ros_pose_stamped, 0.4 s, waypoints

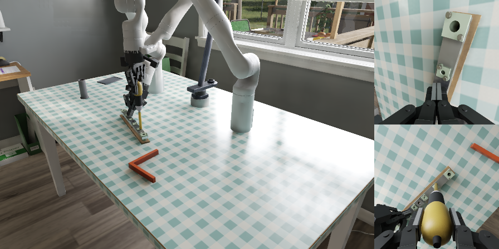R 431 93 980, 1 1 -100, 85 53 2, 36. L 396 -48 815, 50 0 -87, -87 0 -50, 0. Camera 981 1032 1339, -59 -68 -44, -76 65 -1
right_pose: {position: {x: 0.4308, y: 0.0927, z: 0.9799}, orientation: {x: 0.484, y: 0.875, z: 0.009, w: 0.001}}
right_gripper: {position: 0.0363}
left_pose: {position: {x: 0.3957, y: -0.0480, z: 0.8152}, orientation: {x: -0.683, y: 0.683, z: -0.184, w: 0.182}}
left_gripper: {position: 0.0000}

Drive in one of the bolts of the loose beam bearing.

right_pose: {position: {x: 0.4306, y: 0.0937, z: 0.9893}, orientation: {x: 0.484, y: 0.875, z: 0.006, w: 0.002}}
right_gripper: {position: 0.0265}
left_pose: {position: {x: 0.3970, y: -0.0479, z: 0.8052}, orientation: {x: -0.683, y: 0.684, z: -0.183, w: 0.183}}
